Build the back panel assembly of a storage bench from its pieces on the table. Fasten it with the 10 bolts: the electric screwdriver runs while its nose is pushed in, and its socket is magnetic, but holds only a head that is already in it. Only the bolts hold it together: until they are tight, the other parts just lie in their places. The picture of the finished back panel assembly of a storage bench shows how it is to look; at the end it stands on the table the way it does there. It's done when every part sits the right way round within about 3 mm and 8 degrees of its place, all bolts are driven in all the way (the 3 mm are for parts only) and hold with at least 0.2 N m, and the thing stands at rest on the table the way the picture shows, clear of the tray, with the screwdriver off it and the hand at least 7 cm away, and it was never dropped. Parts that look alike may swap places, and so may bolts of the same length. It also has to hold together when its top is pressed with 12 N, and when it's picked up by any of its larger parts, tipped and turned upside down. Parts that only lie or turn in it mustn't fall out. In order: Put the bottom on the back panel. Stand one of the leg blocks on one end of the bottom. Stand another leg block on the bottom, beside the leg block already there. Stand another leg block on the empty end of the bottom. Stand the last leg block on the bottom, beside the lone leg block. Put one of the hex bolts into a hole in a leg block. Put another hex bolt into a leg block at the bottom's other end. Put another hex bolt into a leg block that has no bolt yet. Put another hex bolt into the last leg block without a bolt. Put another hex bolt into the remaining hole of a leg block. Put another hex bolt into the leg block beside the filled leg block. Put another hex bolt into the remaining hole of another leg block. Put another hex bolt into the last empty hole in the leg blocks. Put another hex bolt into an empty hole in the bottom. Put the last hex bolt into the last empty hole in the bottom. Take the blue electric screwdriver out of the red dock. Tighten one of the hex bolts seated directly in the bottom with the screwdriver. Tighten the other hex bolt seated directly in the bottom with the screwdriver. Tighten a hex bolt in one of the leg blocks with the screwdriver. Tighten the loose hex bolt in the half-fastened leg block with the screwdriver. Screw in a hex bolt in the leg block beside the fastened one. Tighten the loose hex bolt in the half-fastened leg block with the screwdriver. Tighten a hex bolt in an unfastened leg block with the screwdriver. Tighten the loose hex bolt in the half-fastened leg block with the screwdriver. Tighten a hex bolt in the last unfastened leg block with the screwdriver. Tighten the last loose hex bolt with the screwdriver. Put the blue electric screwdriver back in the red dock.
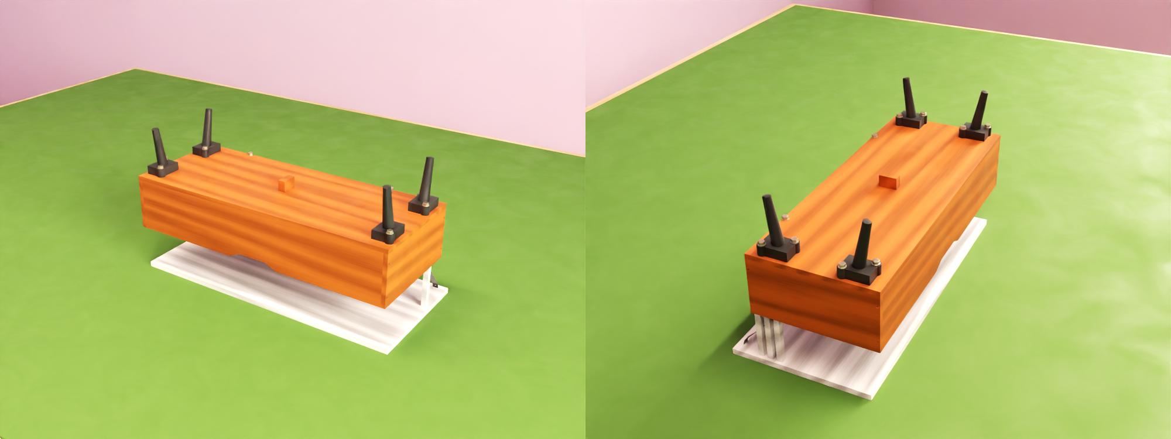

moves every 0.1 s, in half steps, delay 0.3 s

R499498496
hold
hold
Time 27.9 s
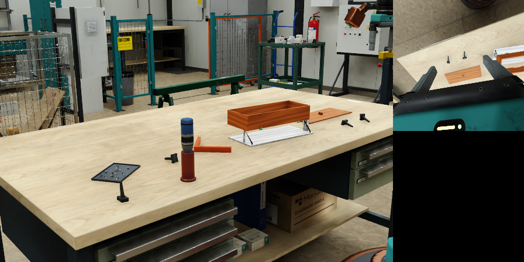C515 R677545703499600501419500442110

R500496498
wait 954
R500496498
R500488500500504500500
R498482507500510500500
R494482516500522500500
R490488527500534500500
R485498539500546500500
R483506546500556500500
R482514550502560500500
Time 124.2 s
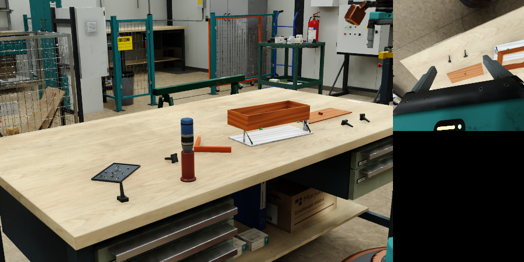C515 R676543706499600501412499452110

R480520551502562500500
R480522551502562500500
R478526551500562500500
R478530551500562500500
R477532549500562500460
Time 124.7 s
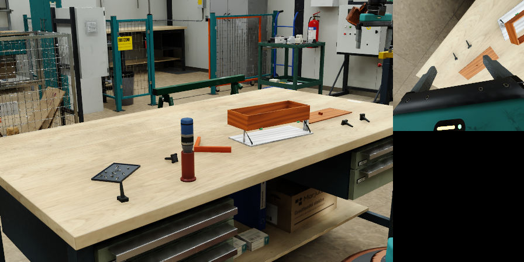C515 R672546718499600501400499497110

R477534547502562500460
R477536547500562500460
R475538548500560500460
R475540548500560500466
R473540546501562498500
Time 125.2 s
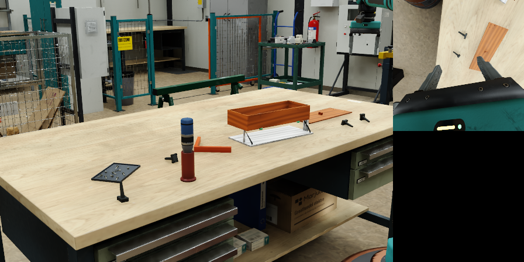C515 R667554729499600501411499545066

R472542544502562500500
R472544544500562500500
R474546544500562500500
R472548544500562500500
R472548542502562500500
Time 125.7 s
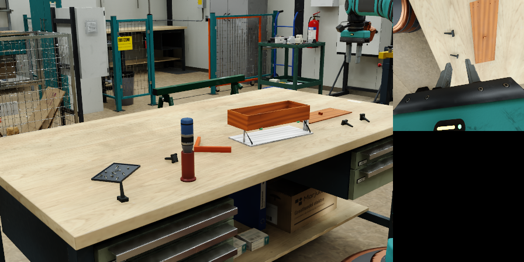C515 R662564740499600500442499582032

R471550540500562500500
R471552540500562500500
R469556541500562500500
R467556539500562500500
R466558537500562500500
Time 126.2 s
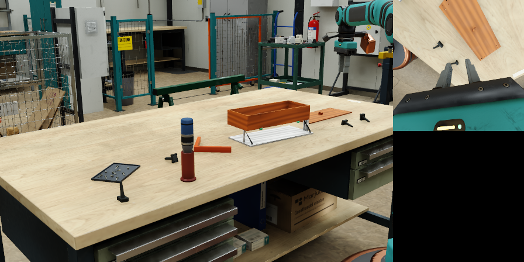C515 R655576751499600500488500599032

R468560537500562500500
R468564537502562500500
R468566535502562500500
R467568533500560500500
R469568531500556500500
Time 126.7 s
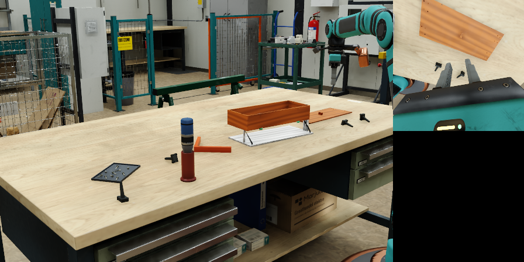C515 R648590760499600500537500593032

R471568526500550500500
R476562520500540500500
R485550512500526500500
R491536506500514500500
R496522501
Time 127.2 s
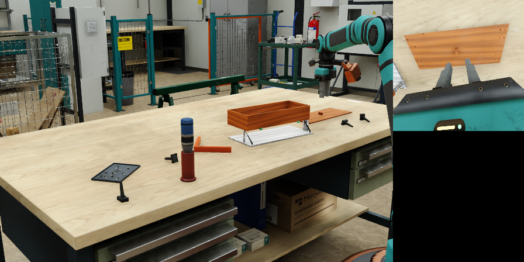C515 R641606767499600500573501569032

R500512498
hold
hold
hold
hold
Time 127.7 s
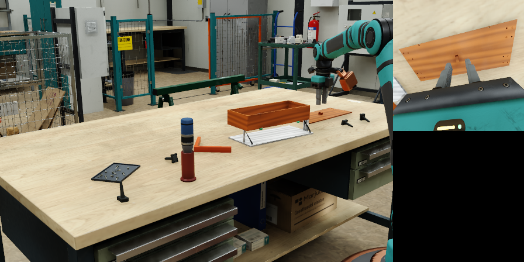C515 R640613768499600500577501564032

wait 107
R499498496
R499506494502502500500
R498516490
R498532490
R498544490
R498544492
R499532496
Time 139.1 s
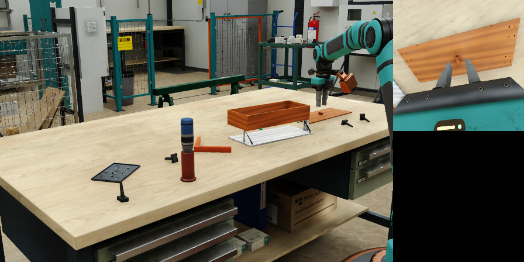C515 R640616767499600501577500563032

R499516496
R500508498
R500504498
R500502498
hold
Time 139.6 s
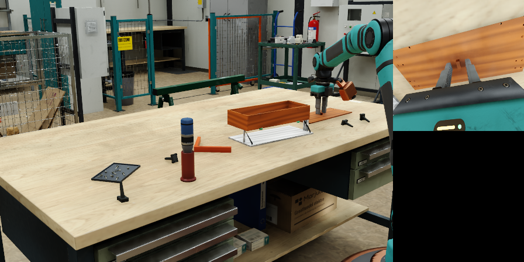C515 R640623766499600501577500563032

R501498498500500502468
hold
hold
hold
hold
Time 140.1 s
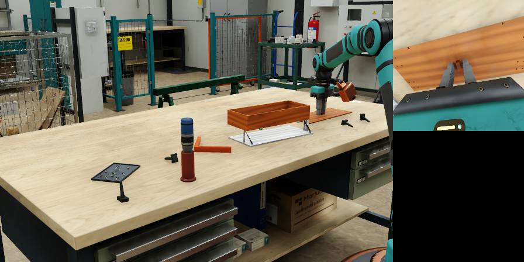C515 R640624766498600501577501563008

hold
hold
hold
hold
hold
hold
hold
hold
hold
hold
R500496498500500500500
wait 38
R500488498
R498476499
R488458503
R476442510500498500500
R457432519500484500500
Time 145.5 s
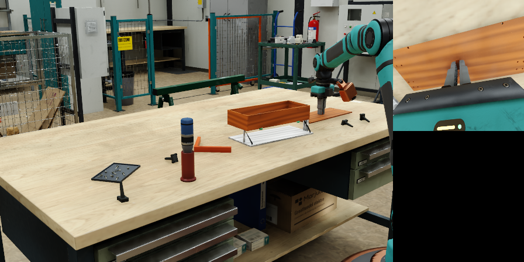C515 R640622767498600501577501563007

R441430527500468500500
R433436527500452500500
R429442522500442500500
R431446513502438500500
R428450508502436501500
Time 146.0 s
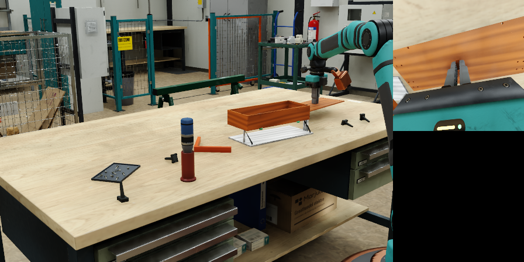C515 R630609771499600500565501576007

R428454500500436502500
R428456493500436500500
R428456483500436500500
R426456476500436500500
R427458465500436502500
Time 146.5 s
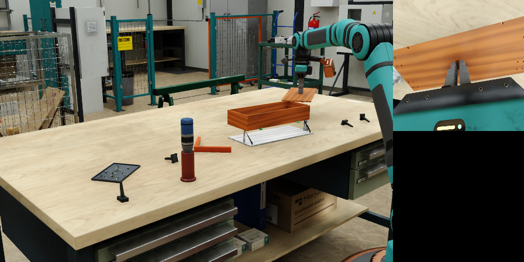C515 R614599773499600500520500598007

R430460458500436502500
R433464449500434502500
R436468444500434500500
R441472437500436500500
R445472429500436500500
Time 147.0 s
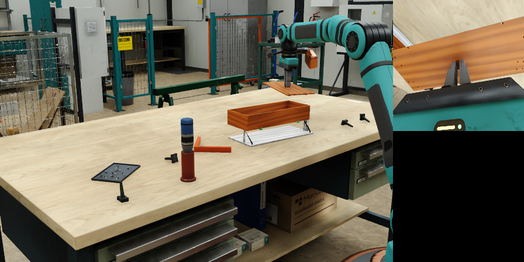C515 R598590766499600500469500595007

R450476424500436500500
R451478422500436502500
R455482421500436502500
R458484418500436500500
R464486414500436500500
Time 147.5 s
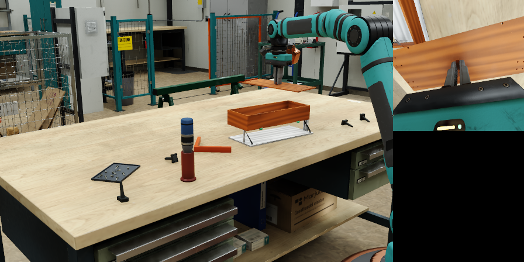C515 R585585751499600500426499567007

R466490414500436500500
R472492412500436500500
R473494412498436500500
R477496409498436500500
R479498408498436500500
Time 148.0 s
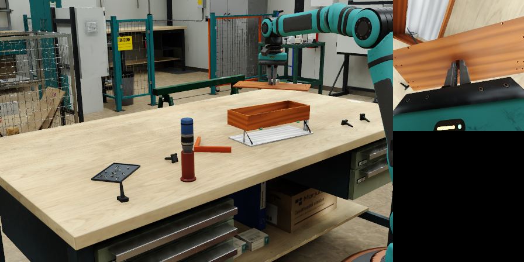C515 R577583732500600500402499521007

R481502408500436500500
R483504407500436500500
R484508405498442500500
R488514402498450500500
R489520410499466502500
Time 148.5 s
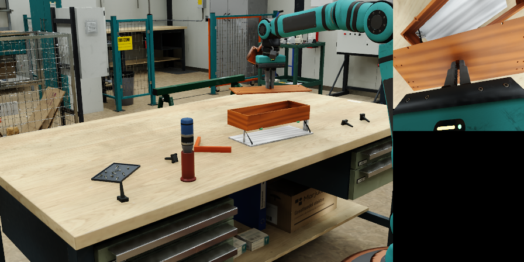C515 R572584712500600501405500470007

R493524423500482502500
R497524449
R499524471
R499518488
R499514494
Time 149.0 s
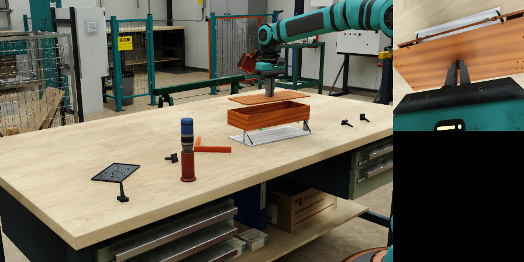C515 R569589693499600501415500447007

hold
hold
hold
hold
hold
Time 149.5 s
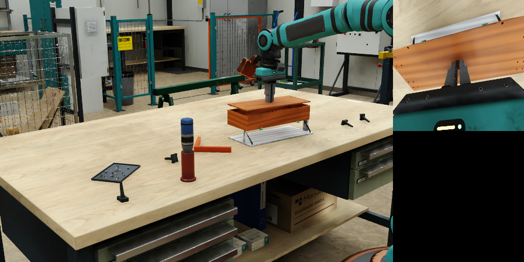C515 R569592692499600500415500447007

hold
hold
R502498500
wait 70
R502498500500500498500
R500502502497498497500
R500508502
R500512502
R500510502500500498500
R500506500
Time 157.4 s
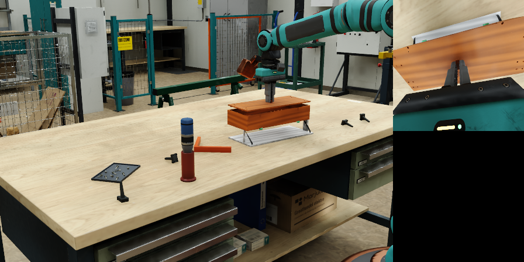C515 R569593692501600499416500446007

R500504500
hold
R500500500
hold
R500498498
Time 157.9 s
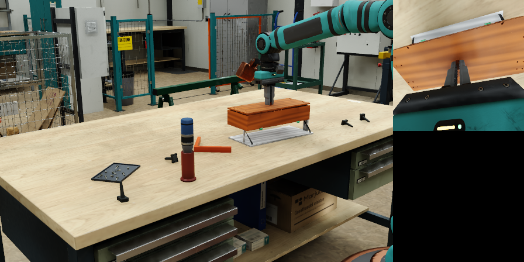C515 R569595693502600499416501447007

R501498496
R503498495
hold
R504498499
R504498501
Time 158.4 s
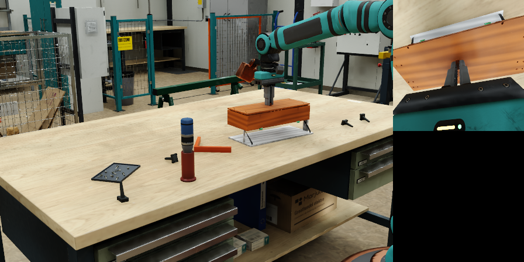C515 R569596693501600499415501447007

hold
R502498501
R500498502
hold
R498498499
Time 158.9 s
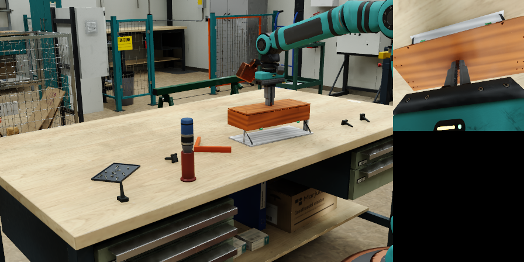C515 R569596693502600499415501447007

hold
R499498496
R501498498
hold
hold
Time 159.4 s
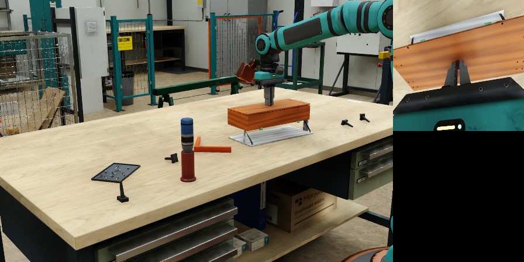C515 R569596693502600499416501446007

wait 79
R502498500
hold
hold
R500496498
R501496496
hold
R503498495
R504498499
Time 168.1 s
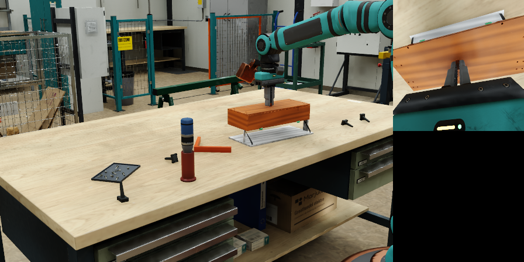C515 R569596693502600499416501446007

hold
R504498501
R502498501
hold
R500498502
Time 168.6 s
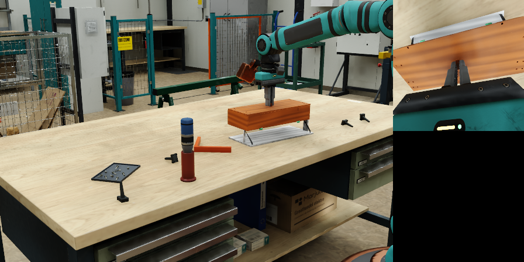C515 R569596693502600499416501446007

R498498500
R498498499
hold
R501498496
hold
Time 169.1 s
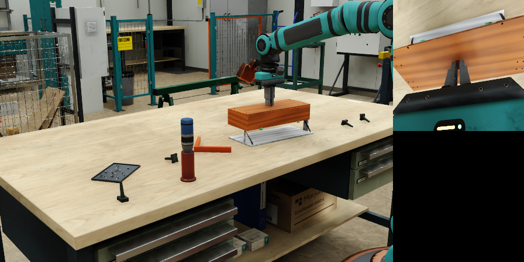C515 R569596693501600498415500447007

hold
R502498500
hold
hold
hold
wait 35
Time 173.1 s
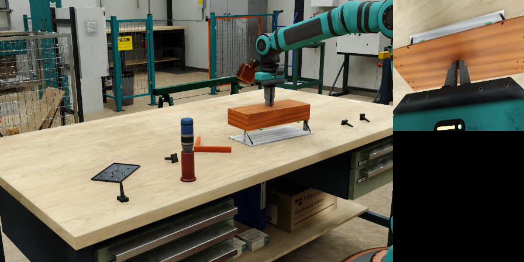C515 R569596693501600499415501447007

hold
hold
hold
hold
hold
hold
hold
hold
hold
hold
hold
hold
hold
hold
hold
hold
hold
hold
hold
hold
hold
hold
hold
hold
hold
hold
hold
hold
hold
hold
hold
hold
hold
hold
hold
hold
hold
R501498498500500500525
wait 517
R502492500
R502482500
R501468498
R499458494
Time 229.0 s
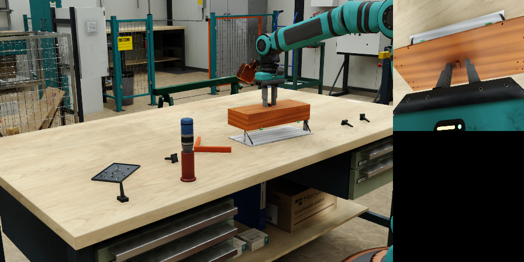C515 R569597693502600499416501447032

R487456481
R472462464
R454472441500498500500
R439478423500494500500
R429482409498490499500
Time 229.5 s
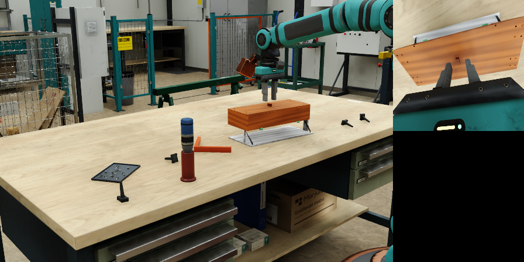C515 R568589691501600499416500447032

R426488403496488499500
R423494402496486499500
R423496402496486499500
R422496402496486499500
R422498402494486500500
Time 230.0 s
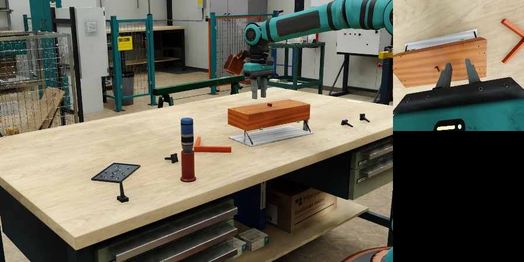C515 R553585673503600498419501441032

R422500402494486500500
R423502402494486501505
R423504400494486501500
R423506400494486501497
R423506402494486500500
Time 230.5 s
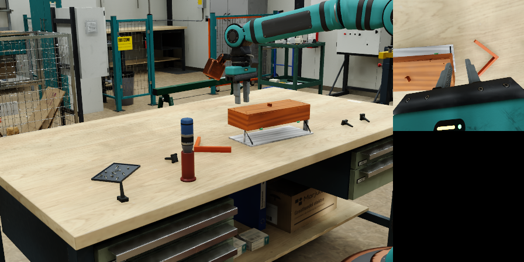C515 R535585651505600495426500432032

R424506404494486500500
R424506404494486500500
R423506402494486501500
R423508402494486501500
R425506401494486501500
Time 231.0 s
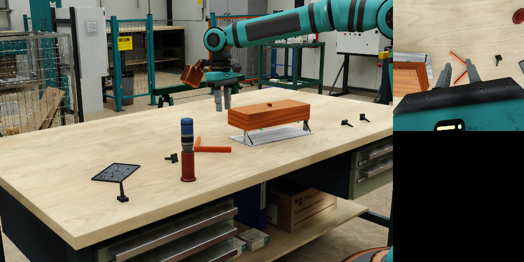C515 R518587629506599492434498425034

R426508403494486501500
R424510404494486501500
R424510404494486501500
R424512404494486500500
R424510404494488501500
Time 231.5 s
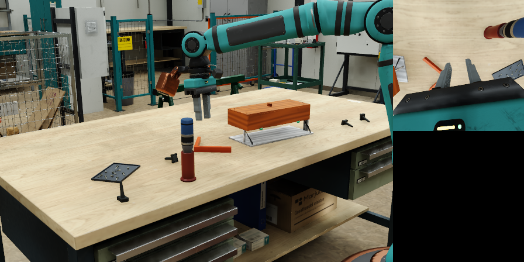C515 R500589606507599489443495418034

R424512404494488501500
R424514404494488501500
R424514404494490501500
R424516404496494501500
R424516404
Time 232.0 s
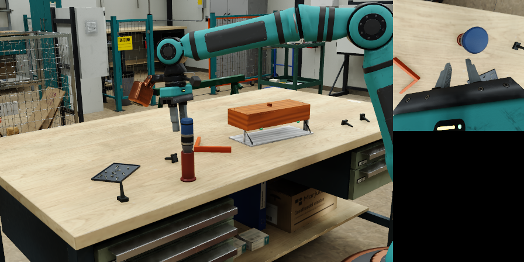C515 R483592585508599486452492413034

R424520406
R425522408
R427524407
R429526409
R438530417
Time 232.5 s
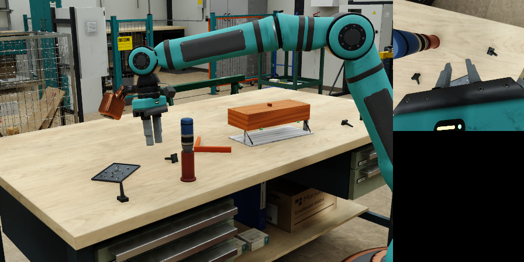C515 R465597563509598485456491411034

R446530427
R461528446
R474526463
R487522481
R496516491
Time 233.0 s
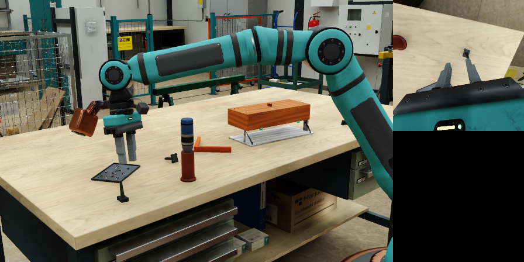C515 R450604544509598485456491411034

hold
hold
R502498501
hold
hold
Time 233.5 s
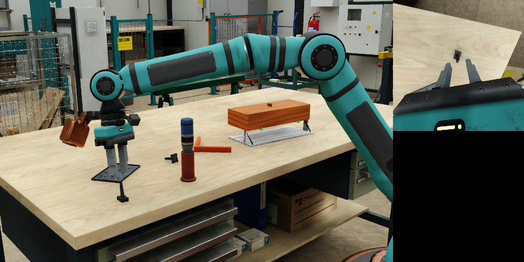C515 R447608541509598485456490411034

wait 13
R504506499
R504516499501498498500
R506532499
R505544497
R507546494502500500500
R507538494
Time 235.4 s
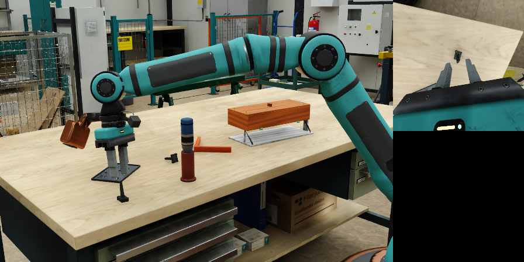C515 R447610541510598485456491411034

R505524497
R504514499
R502506500
R501504498
R501502498
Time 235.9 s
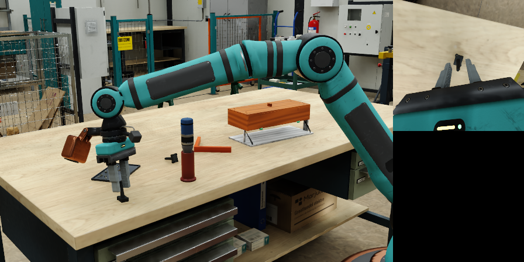C515 R448619540510598486456492411034

hold
hold
R504496499500500500466
hold
hold
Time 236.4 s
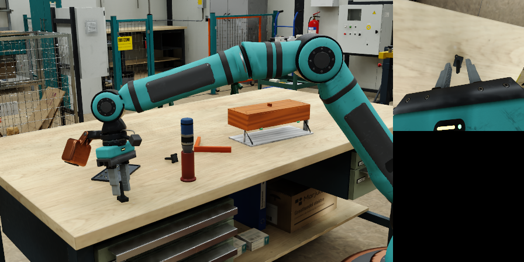C515 R448621540510598486456492411034

R502498500
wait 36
R502494501
R502486501
R505476505
R511464520
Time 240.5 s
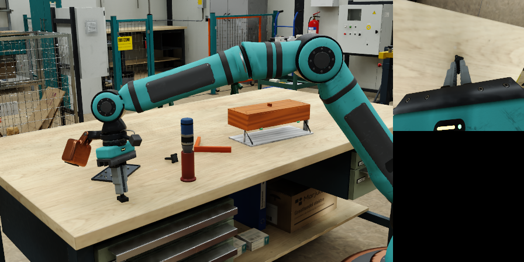C515 R448621540511598486456492411009

R519456543500502500500
R532452568500508500500
R543452586502516500500
R554454598506530499500
R559460603510542498500
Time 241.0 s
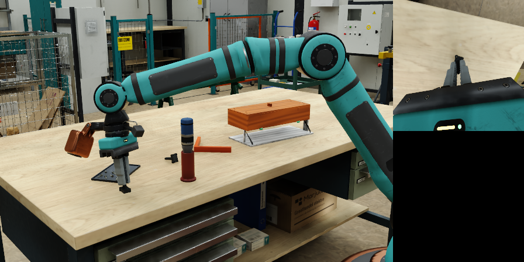C515 R451614546510598486454492411009

R566464605512552497500
R568466605512556497500
R570468604512558497500
R572468604512558497500
R575468601512558499500
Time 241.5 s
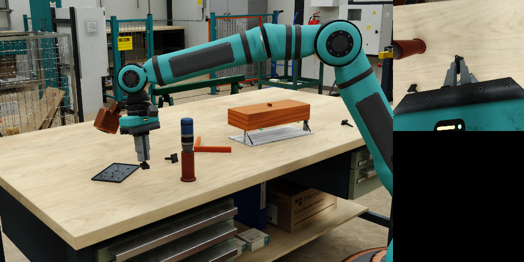C515 R464606569508599488428497431009

R577470600510558499500
R577472600510558499500
R579474600508558500500
R580474597508558500500
R582474597508556500500
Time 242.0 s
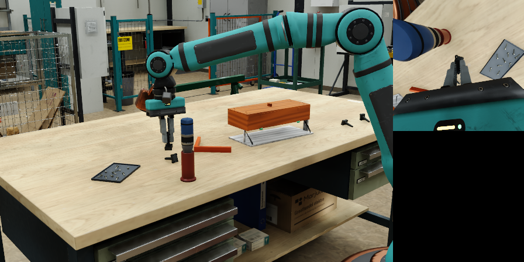C515 R482599595504600493403502475009

R584476594508556500500
R584476594508556500500
R586478594509556502500
R588478593509556502500
R590480593507556502500
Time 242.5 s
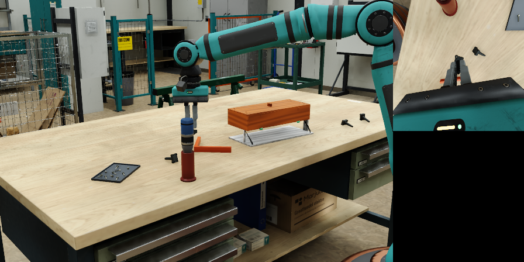C515 R499595615501600496401502515009

R589480591507556502500
R589480591507556504500
R591480588507556504500
R594480587505558505500
R598482586505558505500
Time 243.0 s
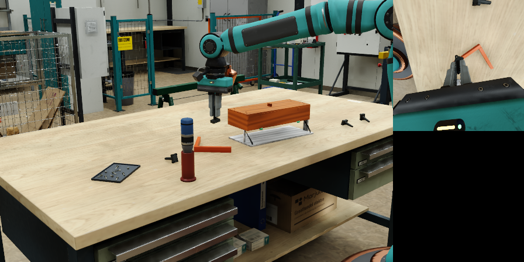C515 R518591636498600500417498556009

R598484586505556505500
R598482585505556505500
R597484583503556505500
R599484582503556505500
R601486582504556507500
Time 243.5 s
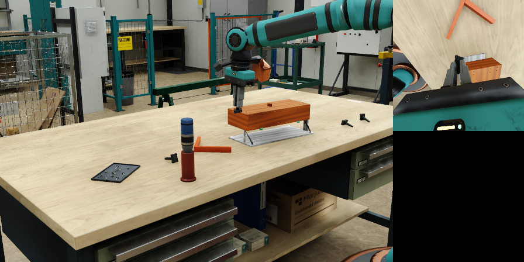C515 R540587655495600505450493586009

R603488579504558507500
R604488577502558508500
R604488575502558508500
R602490577502558508500
R604492575502556510500
